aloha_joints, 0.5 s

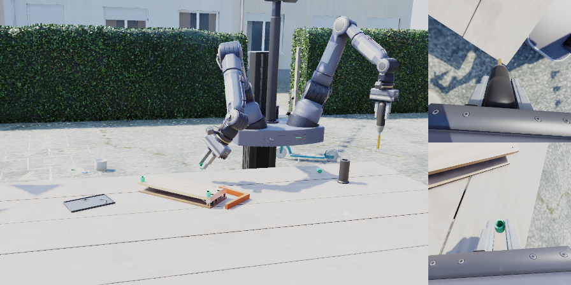R joints 13 48 -11 88 -57 59 -99, 444 -480 73, -25 -52 -82, -82 -34 47, 17. L joints -18 10 -41 107 -14 58 -78, 374 371 231, 0 0 -100, -88 -47 0, 36. Torso joints 512. Base. Camera 1974 -861 538, -94 26 -23, 26 96 2
[-0.312, 0.183, -0.724, 1.872, -0.240, 1.004, -1.361, 0.33, 0.232, 0.830, -0.201, 1.531, -0.994, 1.021, -1.732, 0.16, 0.512, 0.000, 0.000, 0.000]

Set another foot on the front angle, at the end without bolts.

[-0.315, 0.182, -0.724, 1.870, -0.244, 1.007, -1.357, 0.18, 0.219, 0.861, -0.394, 1.536, -1.226, 0.829, -1.325, 0.09, 0.512, 0.000, 0.000, 0.000]
